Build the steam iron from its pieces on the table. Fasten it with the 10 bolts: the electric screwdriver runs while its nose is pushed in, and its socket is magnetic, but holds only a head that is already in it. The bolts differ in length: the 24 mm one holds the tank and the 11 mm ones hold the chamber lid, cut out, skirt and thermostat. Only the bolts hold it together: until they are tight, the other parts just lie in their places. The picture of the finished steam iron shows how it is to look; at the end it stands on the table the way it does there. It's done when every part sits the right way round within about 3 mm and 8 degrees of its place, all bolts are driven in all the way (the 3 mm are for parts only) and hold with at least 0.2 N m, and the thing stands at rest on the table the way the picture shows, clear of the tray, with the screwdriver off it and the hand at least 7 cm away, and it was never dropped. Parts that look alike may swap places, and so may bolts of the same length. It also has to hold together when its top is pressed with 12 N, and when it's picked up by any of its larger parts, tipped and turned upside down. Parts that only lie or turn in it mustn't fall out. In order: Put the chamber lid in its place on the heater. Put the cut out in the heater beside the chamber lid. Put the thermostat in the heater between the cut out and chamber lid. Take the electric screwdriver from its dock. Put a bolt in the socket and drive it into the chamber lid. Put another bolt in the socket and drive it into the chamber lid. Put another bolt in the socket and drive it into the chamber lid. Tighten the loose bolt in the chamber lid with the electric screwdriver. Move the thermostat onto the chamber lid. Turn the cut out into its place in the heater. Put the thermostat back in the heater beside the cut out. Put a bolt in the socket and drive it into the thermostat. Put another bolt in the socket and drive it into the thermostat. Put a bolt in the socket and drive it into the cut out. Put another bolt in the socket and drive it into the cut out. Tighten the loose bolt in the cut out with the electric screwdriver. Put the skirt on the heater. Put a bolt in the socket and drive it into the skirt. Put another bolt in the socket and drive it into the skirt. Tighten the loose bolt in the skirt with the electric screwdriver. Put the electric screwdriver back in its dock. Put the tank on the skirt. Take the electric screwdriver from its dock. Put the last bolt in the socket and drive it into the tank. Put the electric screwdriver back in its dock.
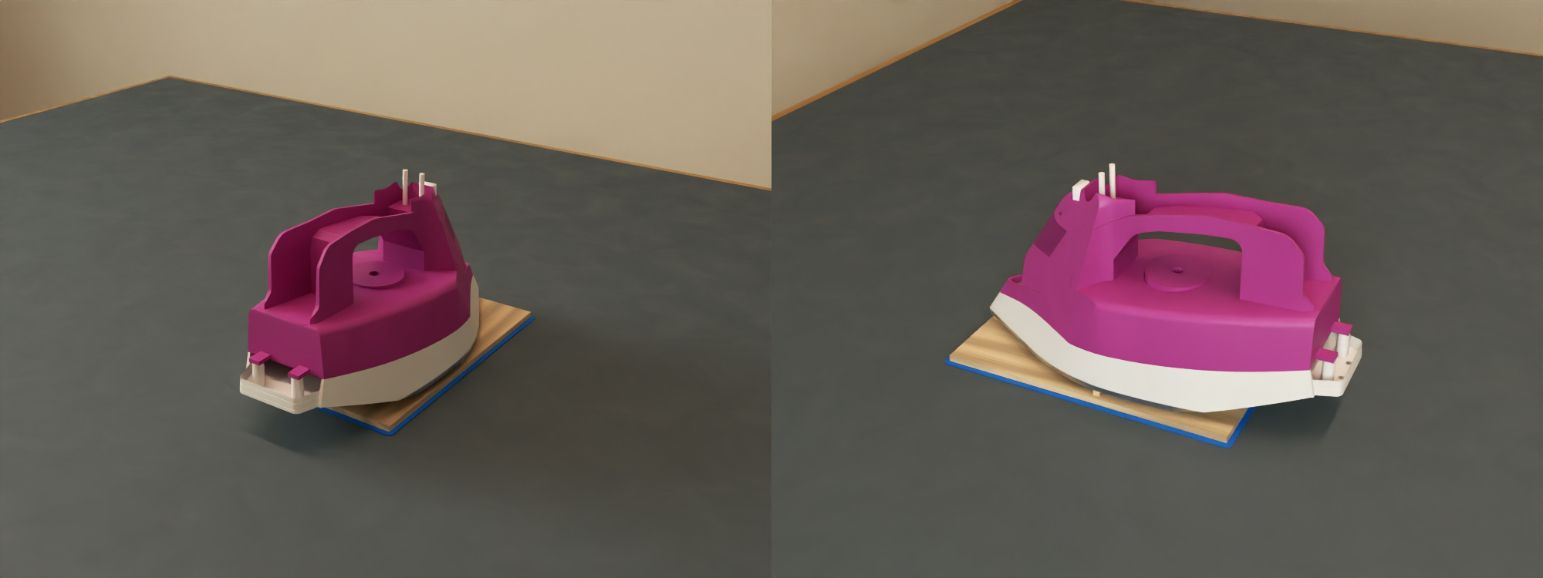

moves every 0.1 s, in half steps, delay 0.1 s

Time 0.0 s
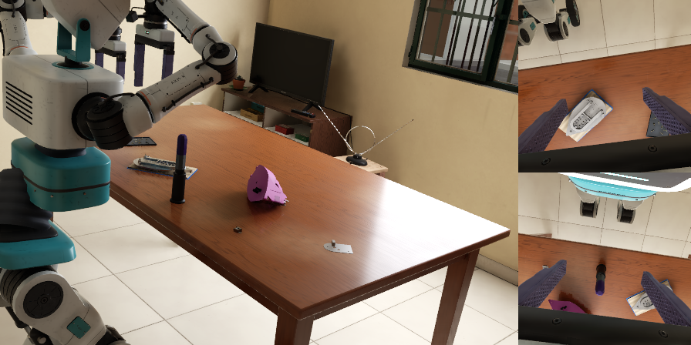C519 R437592673499600500435499576128e484560626 L390617760500600501435499576128e318556736

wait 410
R500498500 L500498500
R500492500 L500492500
R500478500e500478500 L500478500e500478500
R500464500e502462500 L500464500e500460502
R500454500e502450500 L500452500e500448502
R500446500e502444500 L500446500e500444502
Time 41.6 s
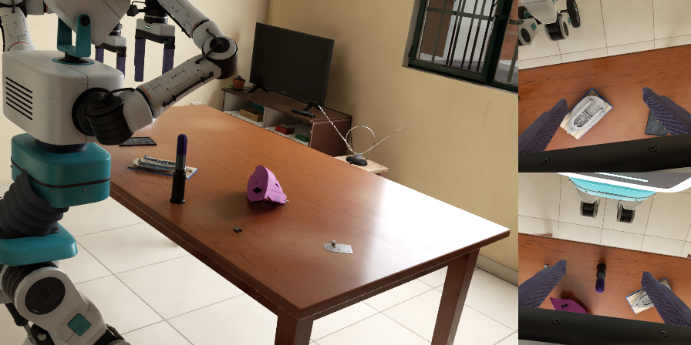C519 R437588673499600500435499576128e484555626 L390613760500600501435499576128e318551736

R500438500e502436500 L500440500e500436502
R498436500e504432502 L500436500e498432504
R498436500e508432505 L500434500e497430508
R500440500e511434507 L500440500e495432512
R500446500e513438507 L500448500e493436515
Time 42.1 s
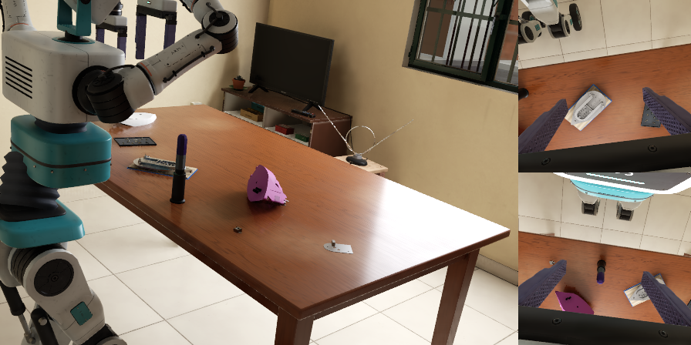C519 R437571673499600500435499576128e482540625 L390596760500600501435499576128e318536734

R500458500e515446509 L500458500e492444517
R500470500e517460510 L500470500e492456517
R500486500e515474509 L500486500e492472517
hold
hold
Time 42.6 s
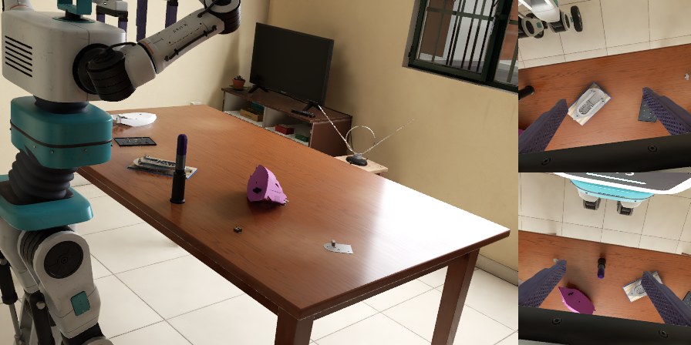C519 R437561673499600500435499576128e483529626 L390586760500600501435499576128e318525735

hold
hold
hold
hold
hold
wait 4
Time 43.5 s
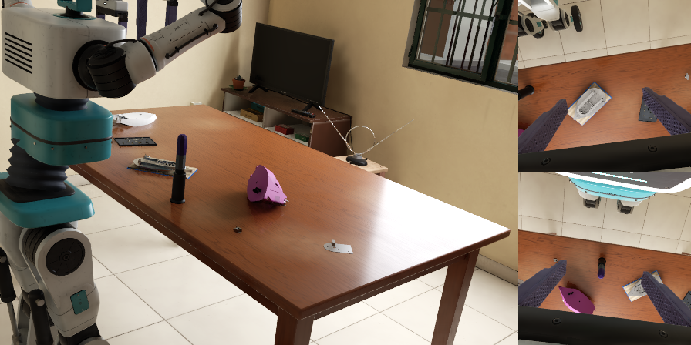C519 R437561673499600500435499576128e484529626 L390586760500600501435499576128e318525736

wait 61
R504508502506502505500e511502485
R508520505511506509500e527508468
R516534505519512516500e543516443
R521544508526516520500e557532425
R527554508532518525500
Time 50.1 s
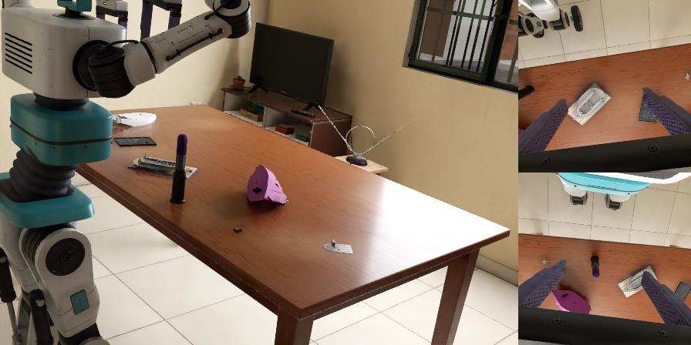C519 R439567674491599511440485579128e489531619 L390586760500600501435499576128e318525736

R531564509532520529500
R540570503530520527500
R546572498526518524500
R551572490518514520500e523578396
R556572485511512513500
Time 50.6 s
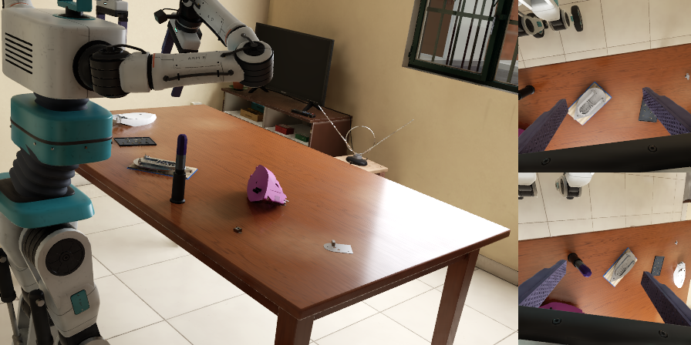C519 R450585675473587541462451579128e504553593 L390586760500600501435499576128e318525736

R556570479503510506500
R555568473496506502500
R559564471490504497500
R565562469486502495500
R569562464483500490500
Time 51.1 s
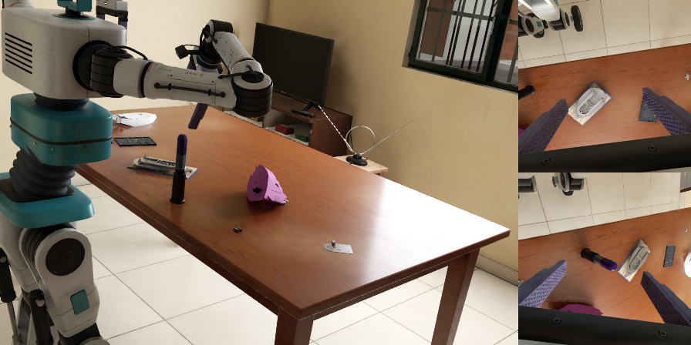C519 R465604668473587542469451582128e505566573 L390586760500600501435499576128e318525736

R570562458479500486500
R570564454475498484500
R570566452473498482500
R568562454471498481500
R566556456471496481500e503498510
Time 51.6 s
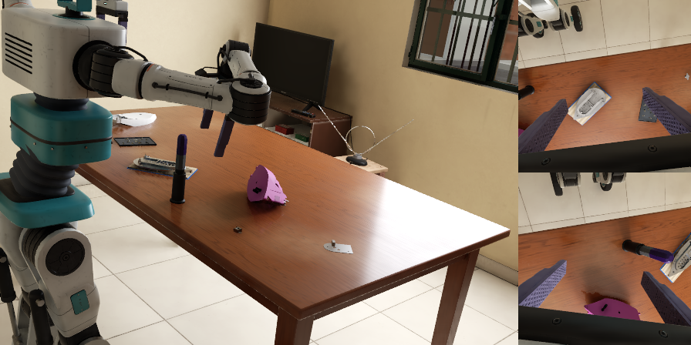C519 R484621656484596522463474589128e504570569 L390586760500600501435499576128e318525736

R560550461475496482500
R551542466479498482500e503492510
R538532473483498486500 Le500498500
R528520482489498491500
R515510491
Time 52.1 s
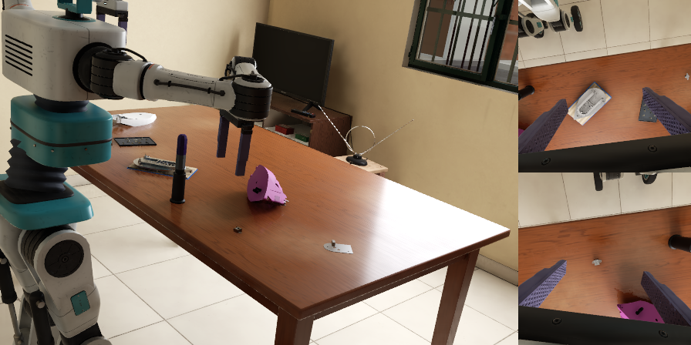C519 R498632647497600502458497591128e504568571 L390586760500600501435499576128e318526735

hold
L500500500
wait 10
B500500499
R502500496 L504500500 B500500494
R503500488500502500500 L512500499500502500500 B500500487
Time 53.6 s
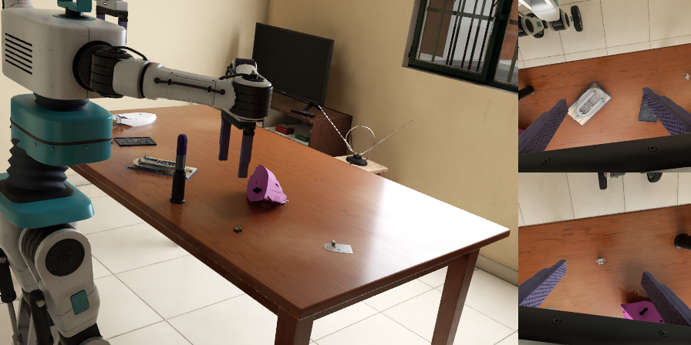C519 R499633646499600501458499591128e504568571 L390586760500600501435499576128e318525736

R504500480500506500500 L522500498500506500500 B500500479
R504500474500506500500 L528500496500506500500 B500500472
R504502472500506500500 L533500495500506500500 B500500464
R502502472500506500500 L533500495500506500500 B500500457
R502500472500508500500 L531500493500506500500 B500500451
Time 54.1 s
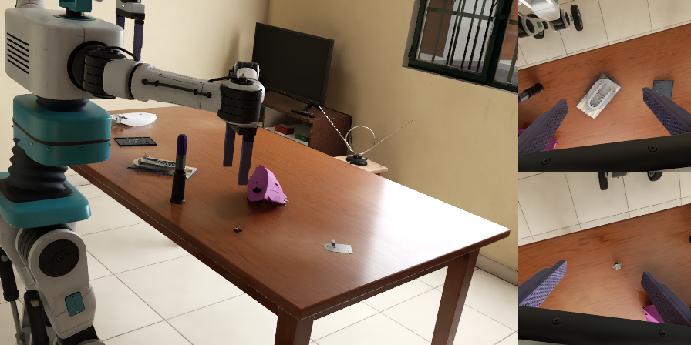C519 R501633630499600501470499595128e497568555 L408586757500600501446499584128e334522741

R500500472500506500500 L529500492500506500500 B500500445
R498500474500506500500 L525500492500506498500 B500500439
R498500478 L523500490500506498500 B500500434
R496500480498504502500 L521498490500506500500 B500500430
R496500482498506502500 L519500490500504500500 B500500426
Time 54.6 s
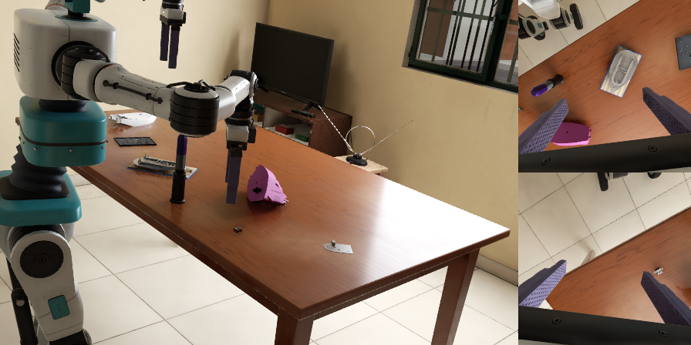C519 R498633597500600502497498600128e475568525 L443586745500600501471499596128e367519746

R495500484 L517500489500504498500 B500500422
R493500485500504500500 L513500491500504498500 B500500420
R493500489 L509498493 B500500418
R497500494 L506500495500502500500 B500500417
R499500494 L505500494 B500500417
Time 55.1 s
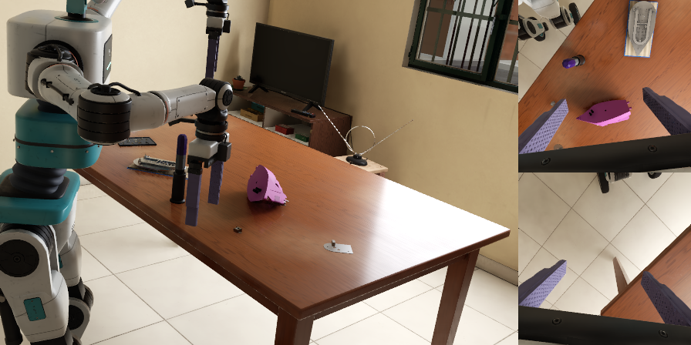C519 R483633560499600501531499595128e439568499 L479586717500600501504499600128e407518742

R498500496500502500500 B500500418
R500500500 L500500500 B500500419
R502500504500500500500 L498500504 B500500421
R504500504500498500500 L497500506 B500500423
R506500505 L497500508500498498500 B500500426
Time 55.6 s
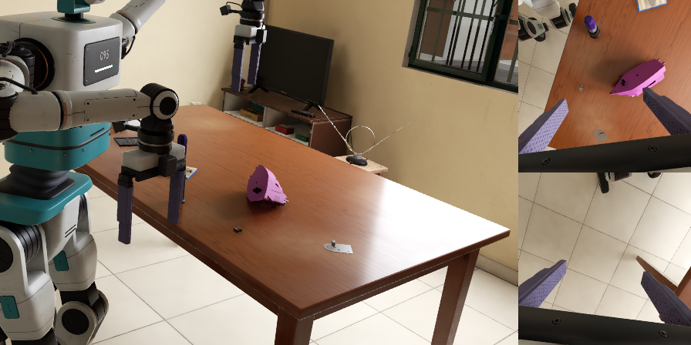C519 R458633530500600502559499581128e397568487 L503586681500600501535499594128e442517727

R507500507500498500500 L495500512 B500500430
R511500509500496500500 L495500516500496500500 B500500435
R515500509500496500500 L494500518 B500500441
R517500510500496500500 L494500520500496500500 B500500446
R517500510500494500500 L494500524498494500500 B500500452
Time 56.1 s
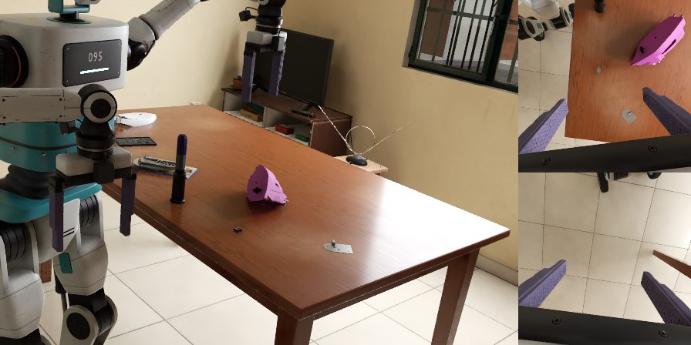C519 R434633515501600502576498565128e364568487 L513586651501600501556499583128e465518710

R519498510498494500500 L496500526498494500500 B500500459
R521498510498494500500 L496502528500494500500 B500500466
R525500510500494500500 L496502528502494500500 B500500473
R525500510500494500500 L495500530500494500500 B500500480
R525500512500494500500 L497498532500494500500 B500500488
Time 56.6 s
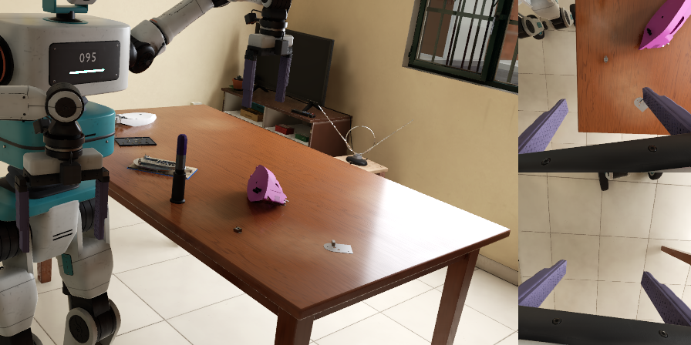C519 R423633510501600501582499558128e351568490 L515586638501600500563499577128e475521703

R527500512500494500500 L497500534500494500500 B501500496
R525500510500494500500 L495502530500494500500 B509500500
R519500508500494500500 L496500522500494500500 B522500501
R514502501 L501502510 B536500500
R510504499 L504504502 B547500500
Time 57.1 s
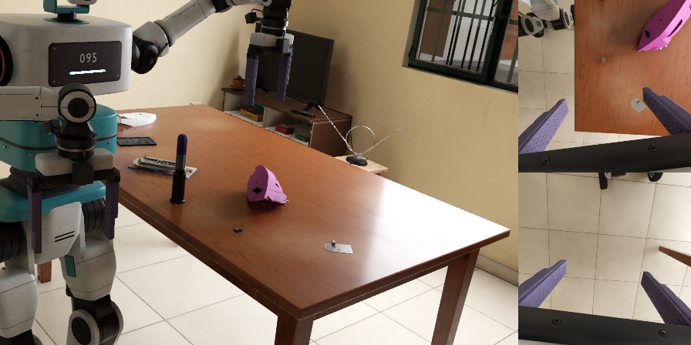C519 R430633510501600501579499561128e359569488 L517586641502600499560499580128e478525706

B555500500
B559500500
B559500500
B554500500
L500498500 B546500500
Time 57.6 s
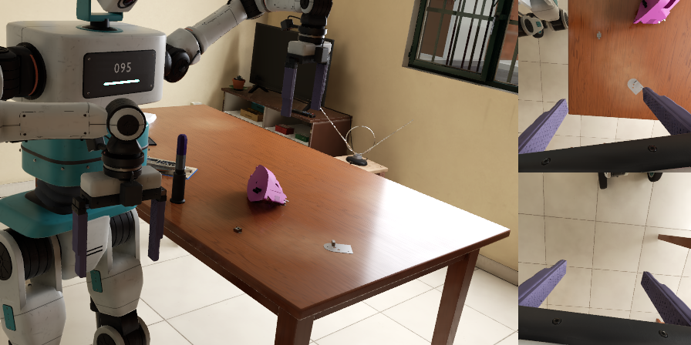C519 R455633492501600501579499561128e383569470 L541586624501600500560499580128e501525689

B534500500
B520500500
L496498504 B507500502
R502496504500498500500 L495498510500498500500 B501500508
R511498509500496500500 L494500520500496500500 B503500518
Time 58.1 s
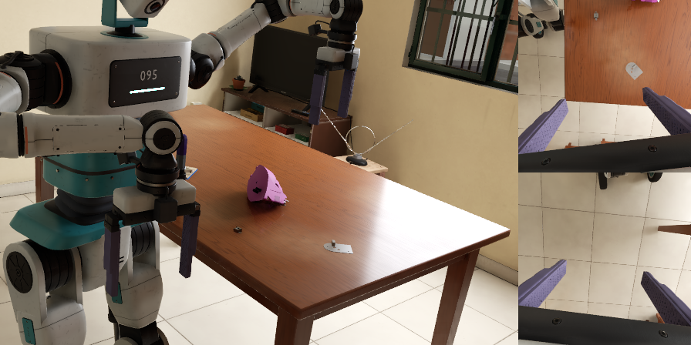C519 R469634482500600502579499561128e396569461 L555586614501600501560499580128e514525679

R527500512500494500500 L495502530500494500500 B507500529
R535502515500492500500 L495502538500492500500 B511500540
R534500519500490500500 L490500541500490500500 B513501549
R532498521498490500500 L486500541500490500500 B515501558
R530500521498492500500 L487502537500492500500 B516501565
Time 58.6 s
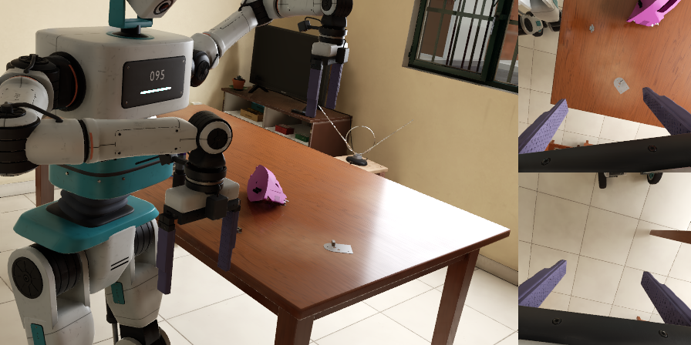C519 R491633491500600502567499575128e423569458 L551586637501600500544499590128e503531695

R525500518500492500500 L485502531500494502500 B517501571
R517500517 L486500525502494502500 B518501575
R513500515500496498500 L486498519502494500500 B519501577
R509500511500496498500 L491500511 B520501578
R505500506 L495500508 B519501577
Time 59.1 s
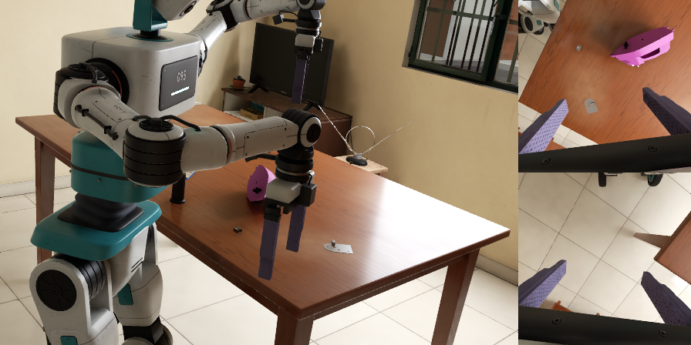C519 R529633516499600501538499592128e475570464 L538586673501600500512500599128e477539714

R502500502 L498500502 B518502574
R496500496500502500500 L502500496 B517502570
R493500489 L509500493500502502500 B516501564
R493500483500504500500 L515500489500504502500 B514500557
R492500477500506500500 L521498484502506500500 B512500548
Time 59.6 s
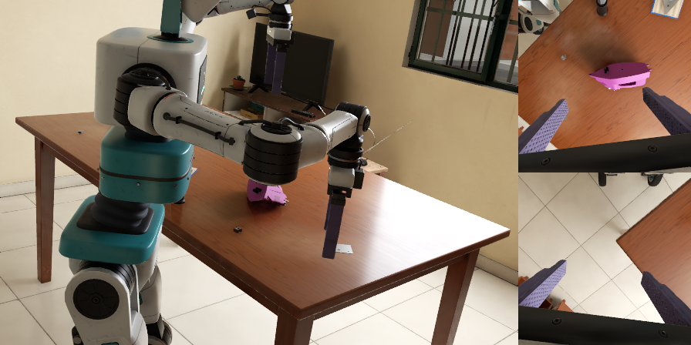C519 R555633544499600501512499599128e516570480 L521586698500600500484500599128e451539721

R490500471500508500500 L526498480500508500500 B509501539
R489500469500508498500 L532500481500508500500 B507501528
R487500467500508498500 L536500479500508498500 B504500517
R487500461500510500500 L538498475500510498500
R489500461500510502500 L534498475500510500500
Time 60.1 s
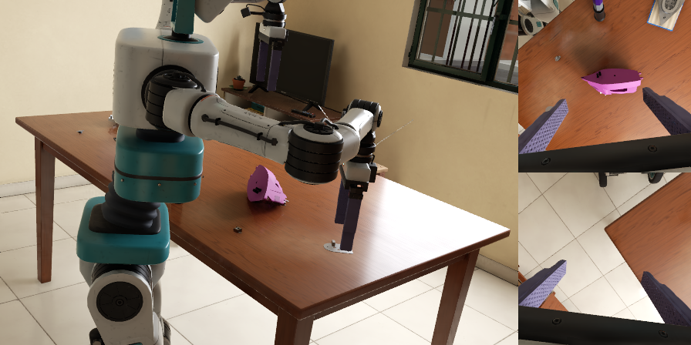C519 R562633552500600501505499600128e530570484 L518586704500600501478499598128e445530718

R490498471500506500500 L526500480500506500500
R493500485500504500500 L517500491
R497500494 L506500499500502498500
L502500500
hold
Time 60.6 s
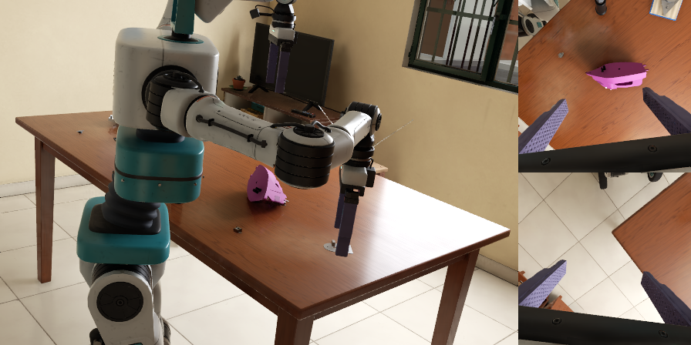C519 R560633546499600501511499599128e526570479 L524586699500600501483499599128e450525715

hold
hold
L500500500
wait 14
L500500504498500498500
L501502510496500496500
L503502514495498494500
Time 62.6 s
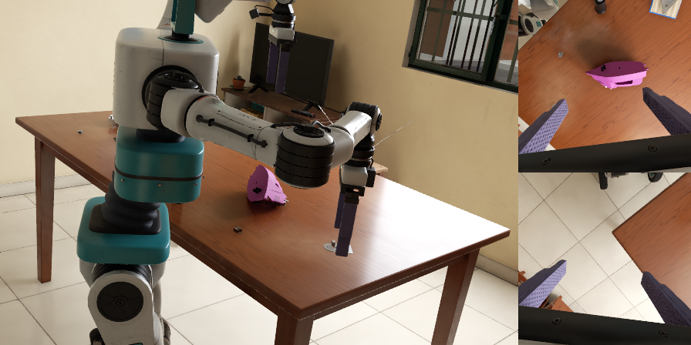C519 R560633546499600501511499599128e526569479 L524586700501600501484500599128e450526715

L504504518493498489500e479520510
L504506522491500487500
L506508525489500485500e470536518
L510512525487500483500
L514516523488502481500e472552520
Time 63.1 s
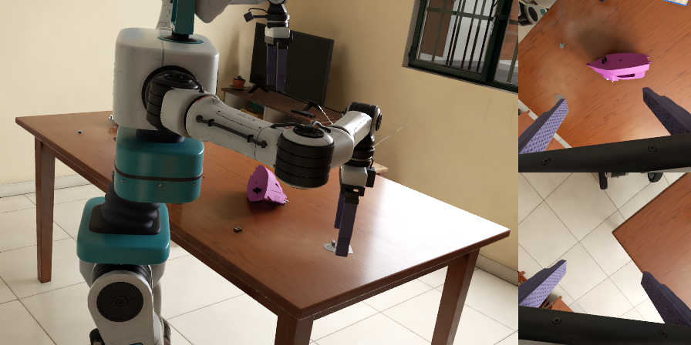C519 R560633546499600501511499599128e526569479 L526587705512599493483509598128e444533719

L518520522486504479500e474560518
L525522516484506477500e480568518
L531526509484508475500
L542528498484512475500e501584516
L554530485484516473500e511578511
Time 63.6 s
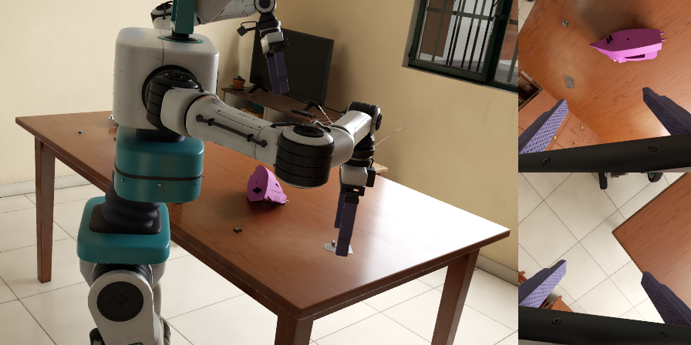C519 R560633546499600501511499599128e526569479 L532592710531592477492526596128e438552725

L563528471484518471500e523584508
L570524456484520471500
L573522442488522475500e552578499
L566522433492526481500e563564495
L552526430493526491500e563544493
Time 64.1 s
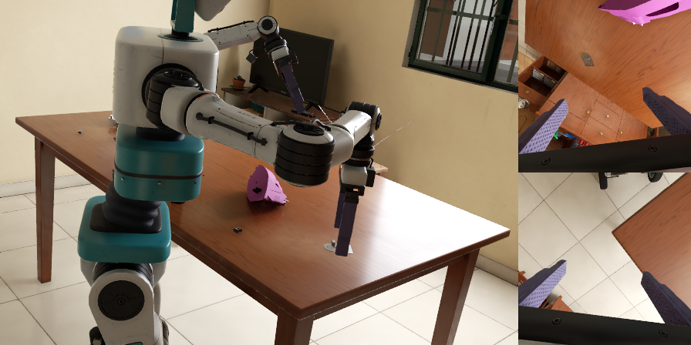C519 R560633546499600501511499599128e526569479 L549600700547577457518539590128e446574726

L536532433496524502500e563526491
L526532434501524506500e563512491
L522532434505526508500e563502489
L520528433507526509500e565496488
L515522437511526507500e563486485
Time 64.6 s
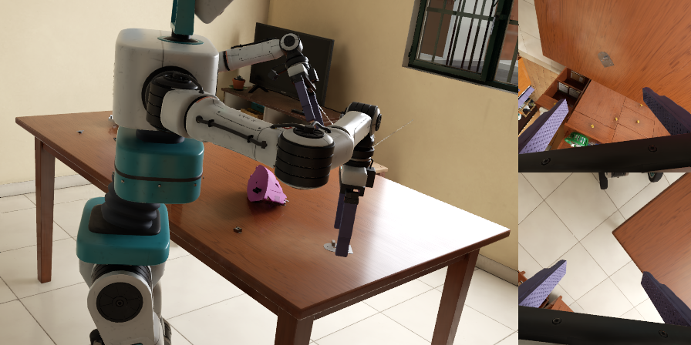C519 R560633546499600501511499599128e526570479 L558608681534577446539541582128e465581724

L513518445515526507500e564478483
L512514453517526508500e562468481
L511512461521524508500e558464479
L509508471524524506500e554458479
L508506481526522504500e548454480
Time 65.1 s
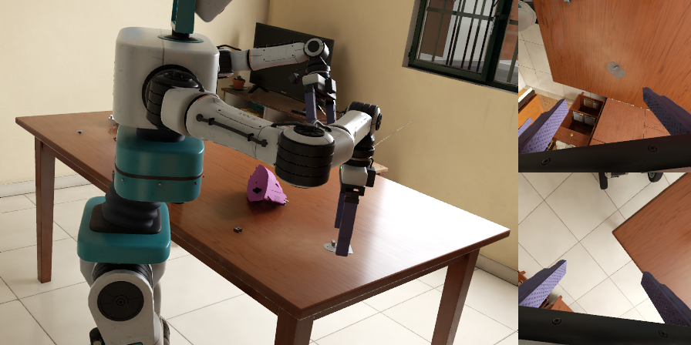C519 R560633546499600501511499599128e526569479 L562613666514587452556533576128e482575719

L507500491526518504500e542452480
L506496501528514504500e536450477
Re500498500 L505494506528514504500e530448479
L505494512526512504500e526452478
L506488519524508502500e520456480
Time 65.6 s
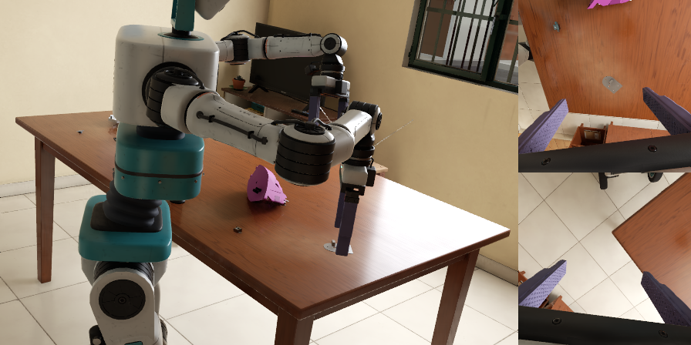C519 R560633546499600501511499599128e526569479 L564613664504596474568517572128e493561712

L506484521522506502500e514456481
L504484520520506502500
L504486518518504502500e509466485
L502488518516502499500
L503488514512502499500e503476490
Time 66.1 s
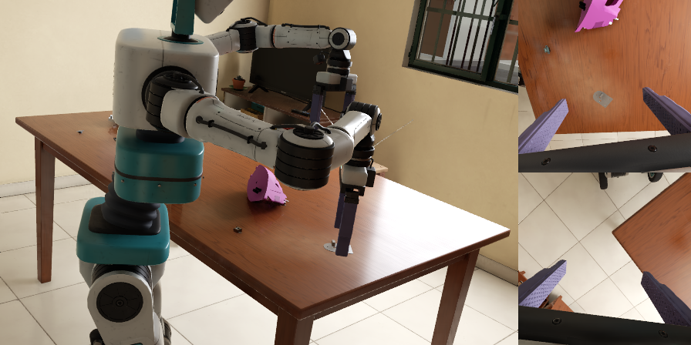C519 R560633546499600501511499599128e526570479 L565610669501600493572504570128e497551707

L501494510508502501500
L501496506
L500498502502500500500
hold
L500500500
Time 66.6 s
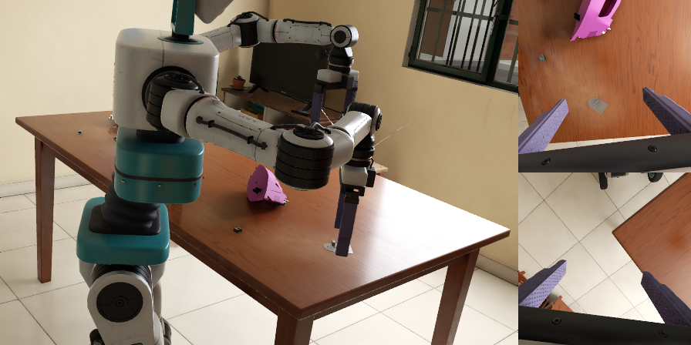C519 R560633546499600501511499599128e526570479 L565608672501600500573499569128e498547706

hold
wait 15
L500500500500500500495
L500506496500502500500
L503516492500506500479
L508534483500512500500
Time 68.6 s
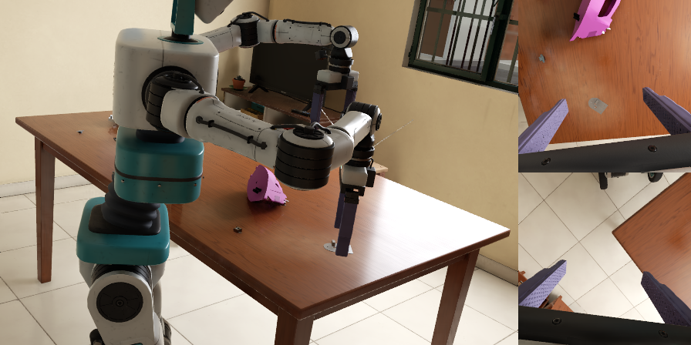C519 R560633546499600501511499599128e526570479 L565609671501600500573499568124e498548706

L510550475500518500474
L513564467500524500500e521520486
L515574465500528500481
L517578461500528500500
L518578459500528500482
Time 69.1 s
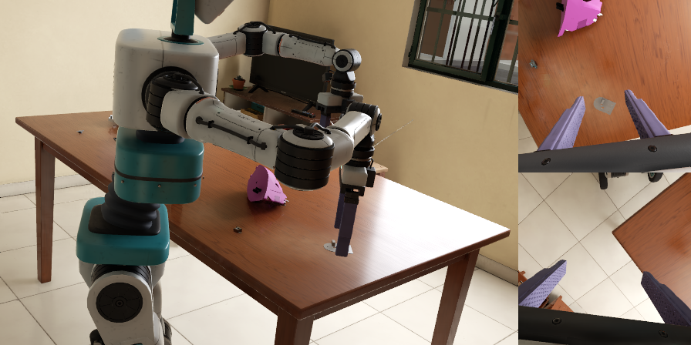C519 R560633546499600501511499599128e526570479 L568625663500600500586500551068e503553703

L517576461500528498500
L515570463498526498483e524528476
Re500494500 L515572463498526500500
L515576461500528500491
L516580459500530498500
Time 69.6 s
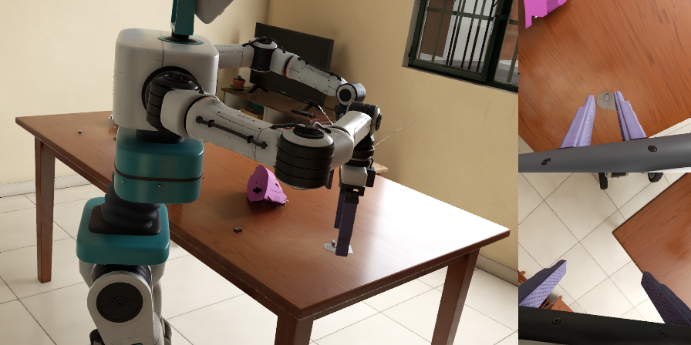C519 R560633546499600501511499599128e526570479 L573646652500600500596500527024e511562695

L516580459500530498500
L515572461500526498500
L511564463500522498500
L508548473500518498500
L505532484500512500503
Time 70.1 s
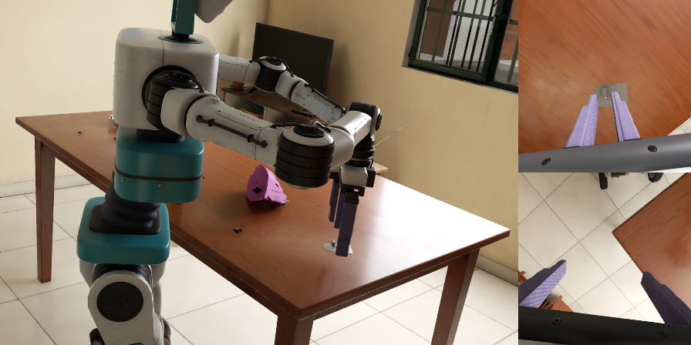C519 R560633546499600501511499599128e526570479 L576665642500600500600500503024e517574685

L505516492500506500500
hold
L500500500498500498495
hold
L500498502500500500500
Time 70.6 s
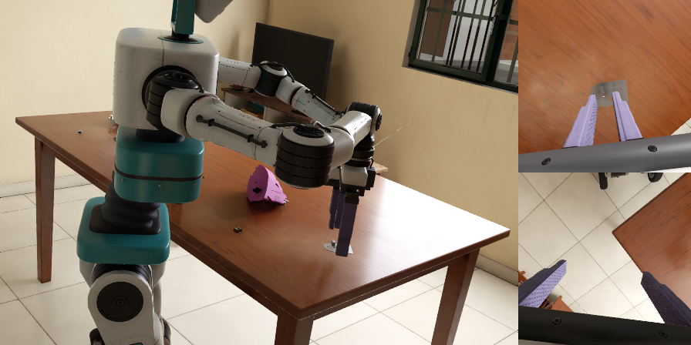C519 R560633546499600501511499599128e526570479 L576668640501600499600499499027e518576682

hold
hold
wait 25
L498508500
L496522500
L496536502
